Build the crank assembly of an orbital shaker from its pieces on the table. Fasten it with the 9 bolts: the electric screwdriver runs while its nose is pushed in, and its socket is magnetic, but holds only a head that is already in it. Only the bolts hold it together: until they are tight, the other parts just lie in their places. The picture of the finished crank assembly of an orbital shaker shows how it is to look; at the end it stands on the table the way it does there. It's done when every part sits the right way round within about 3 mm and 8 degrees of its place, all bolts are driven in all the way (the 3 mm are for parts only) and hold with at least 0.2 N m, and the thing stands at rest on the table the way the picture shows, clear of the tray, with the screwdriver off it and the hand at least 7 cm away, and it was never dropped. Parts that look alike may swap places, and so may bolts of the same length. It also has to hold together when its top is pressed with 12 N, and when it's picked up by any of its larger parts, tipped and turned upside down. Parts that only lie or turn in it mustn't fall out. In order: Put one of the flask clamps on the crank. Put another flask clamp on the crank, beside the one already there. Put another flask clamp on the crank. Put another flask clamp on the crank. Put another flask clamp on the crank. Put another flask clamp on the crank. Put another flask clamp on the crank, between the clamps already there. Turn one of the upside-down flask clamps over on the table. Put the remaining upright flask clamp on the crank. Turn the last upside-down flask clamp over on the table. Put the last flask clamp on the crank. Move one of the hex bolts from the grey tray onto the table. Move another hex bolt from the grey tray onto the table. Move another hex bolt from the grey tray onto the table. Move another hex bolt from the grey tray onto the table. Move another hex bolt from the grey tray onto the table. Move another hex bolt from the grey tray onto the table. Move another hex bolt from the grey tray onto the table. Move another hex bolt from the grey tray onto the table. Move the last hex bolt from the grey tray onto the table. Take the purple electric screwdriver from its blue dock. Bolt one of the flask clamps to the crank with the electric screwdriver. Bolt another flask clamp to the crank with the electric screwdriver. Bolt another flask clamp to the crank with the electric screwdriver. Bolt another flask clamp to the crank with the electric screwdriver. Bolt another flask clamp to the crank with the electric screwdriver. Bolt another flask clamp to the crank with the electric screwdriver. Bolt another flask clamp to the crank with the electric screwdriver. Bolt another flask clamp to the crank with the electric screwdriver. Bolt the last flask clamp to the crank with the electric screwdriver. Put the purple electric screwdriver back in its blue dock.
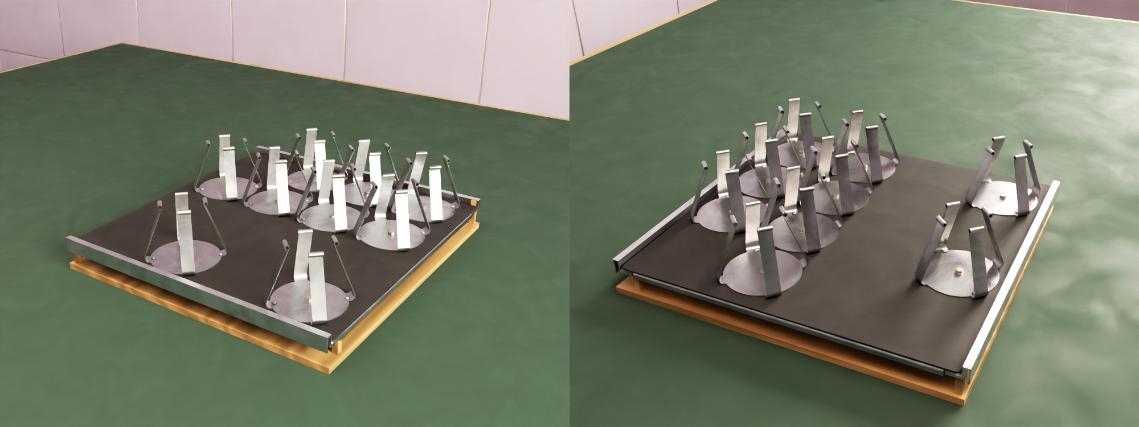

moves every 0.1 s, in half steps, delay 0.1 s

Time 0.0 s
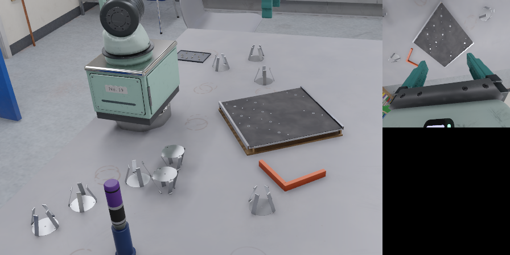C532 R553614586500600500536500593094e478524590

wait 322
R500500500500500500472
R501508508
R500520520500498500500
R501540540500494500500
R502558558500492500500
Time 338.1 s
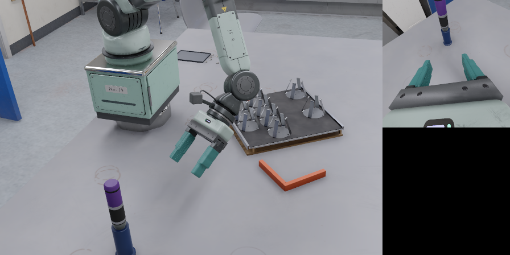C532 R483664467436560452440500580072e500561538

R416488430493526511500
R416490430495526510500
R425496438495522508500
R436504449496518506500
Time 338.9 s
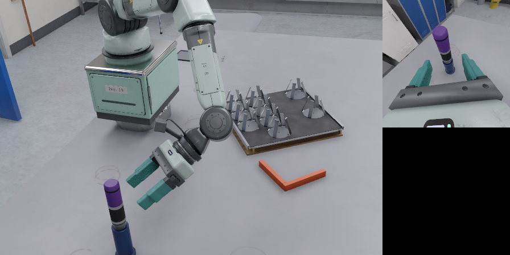C532 R459665446420550468463499593072e491578521

R500500500
hold
hold
R500500500
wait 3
R500500500500500500484
R492506495
R479514490
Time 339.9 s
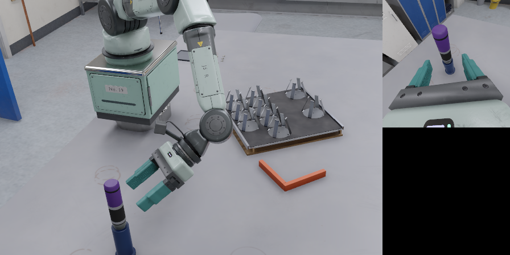C532 R459665446420550468462500593072e491578521

R469520486
R465522485
R467522485
R471518486
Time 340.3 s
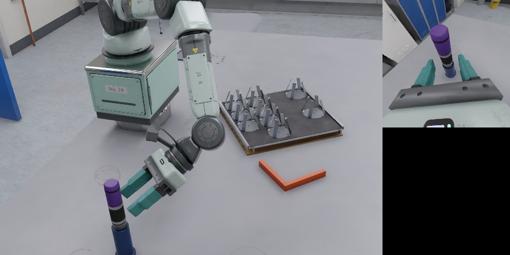C532 R454669444420550468462500593056e489581518

R477516490
R481514491
R487510493
R492504497
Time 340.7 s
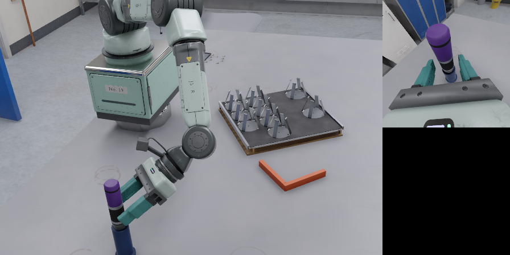C532 R449672441420550468462500593056e487584516

hold
R500500500500500500460
R500500500500500500460
R500500500500500500460
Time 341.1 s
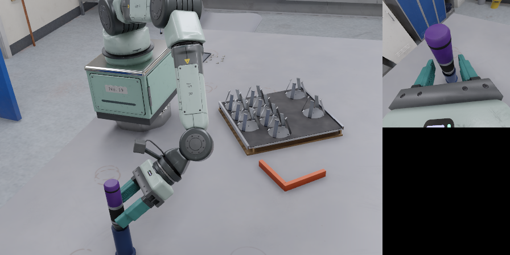C532 R448673441420550468462500593051e487584516

R500500500500500500463
R502500500
R502490500
R502478500
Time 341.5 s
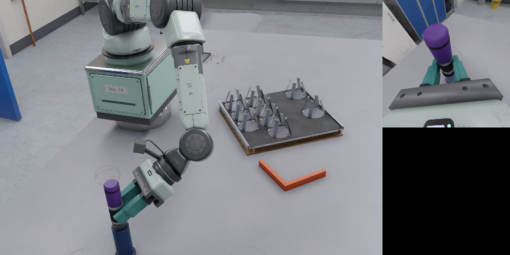C532 R448672441420550468462499593033e487584516

R502464500
R500456500
R500440500
R498428502
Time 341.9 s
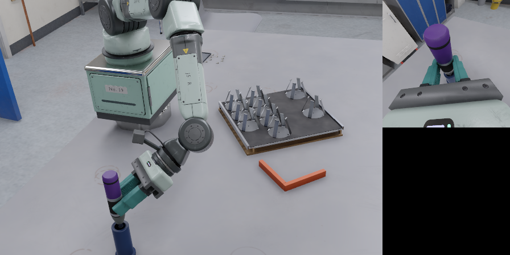C532 R448666441420550467462500593033e486579517

R500422500e483444517
R500424500
R500440500
R500460500
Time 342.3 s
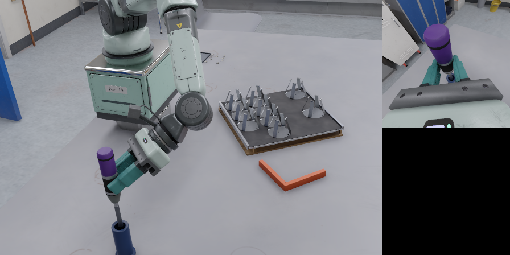C532 R448651441420550467462500593033e484569521

R500478500
hold
hold
hold
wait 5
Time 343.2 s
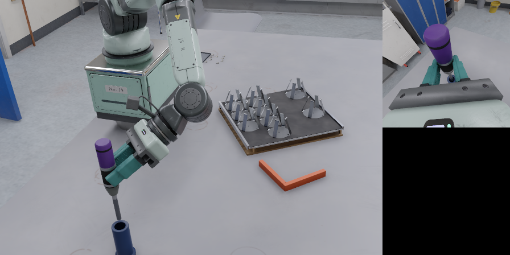C532 R448647441420550468462500593033e483565522

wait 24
Re481494493
Re463492487
Re455492483
Re453494484
Re450498482
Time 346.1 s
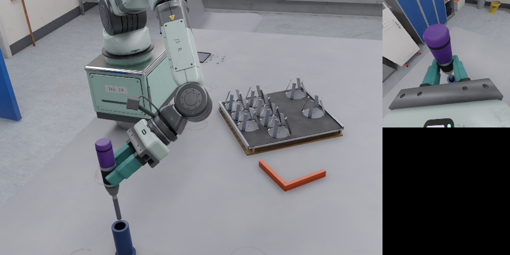C532 R448647441420550468462500593033e475564519

Re450500482
Re450502482
R497496508500502498500
R492490521501506492500
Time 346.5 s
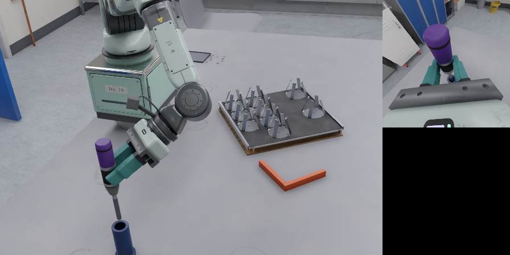C532 R448647441420550467462500593033e467564516

R485480541505510484500
R477470562508516475500
R472460578511522467500
R471454589511524463500
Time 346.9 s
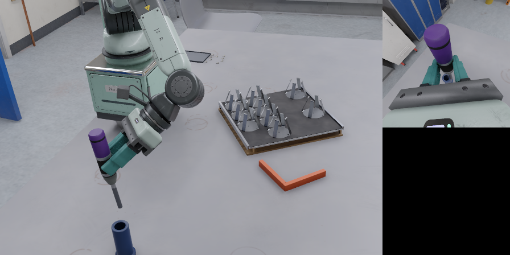C532 R444642451425562477470500596033e457552522

R471452593509526461500
R471454595507526461500e432424576
R473454592505526461500
R473450592505526460500
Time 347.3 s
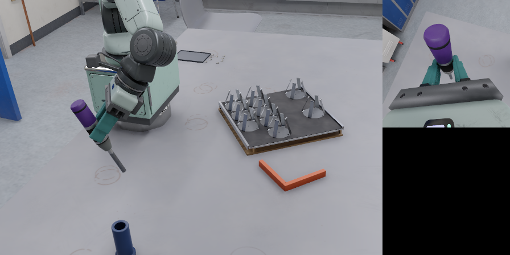C532 R439634467440579491485500599033e447539533

R473450590503526458500
R473450588501526458500
R473450586499526460500
R473448586497526460500
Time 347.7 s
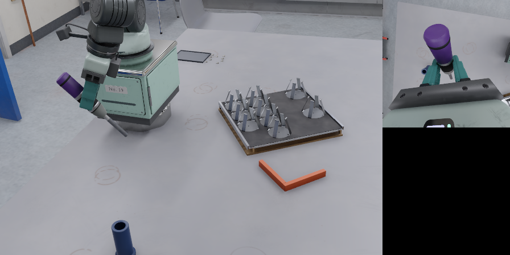C532 R432623488467594502506500600033e436524558

R475446586495526460500
R474448584491526461500
R472448584491526461500
R470448585489526461500
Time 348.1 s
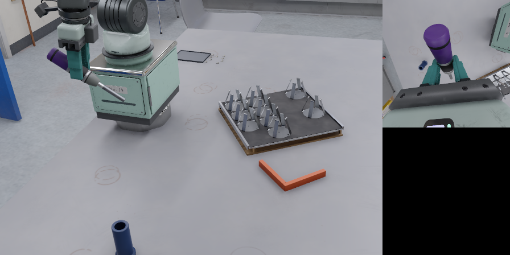C532 R427614503492600501522501598033e438519575

R470444585487526461500
R472444582485524461500
R472442578485524463500e542502555
R468440579483526463500e547504538
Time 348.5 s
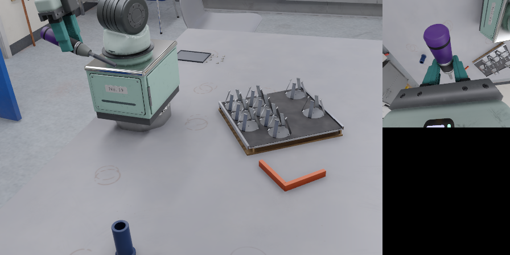C532 R421602522521597490541501591033e448517596

R466438579481526465500
R468440579479524465500e533504515
R468442577477524468500
R468446573478524470500
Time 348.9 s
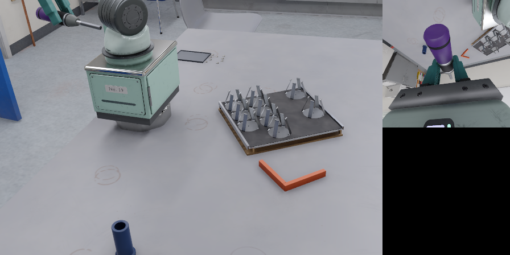C532 R415592536539589474555500584033e455518600

R473456560482518475500
R479468542489512483500
R486480525493508490500
R493490511
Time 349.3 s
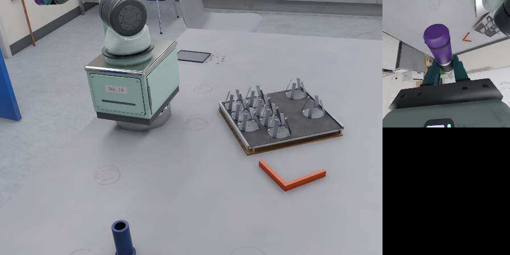C532 R409583548548577458566500576033e456518601

hold
hold
hold
hold
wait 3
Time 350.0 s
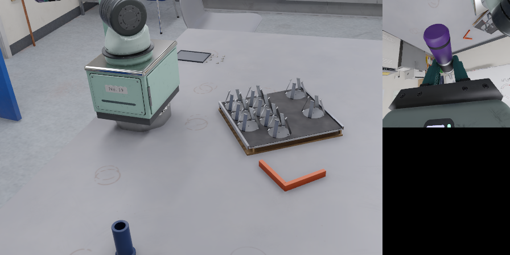C532 R409582550549575456567500574033e455518601

hold
R500498500498500498500
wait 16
R507504489502496500500
R518510477502488502500
